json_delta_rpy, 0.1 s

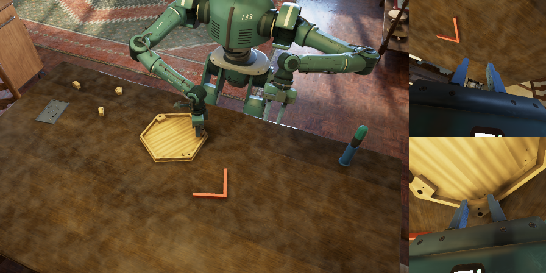R 415 -30 54, 0 0 -100, -90 -43 0, 39. L 430 276 265, 50 0 -87, -23 96 -13, 37. Base. Camera 1258 350 1111, -59 -24 -77, -38 92 0

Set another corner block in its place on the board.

{"right": {"position": {"x": -1.1, "y": 0.1, "z": -4.4}, "grip": 0.27}}
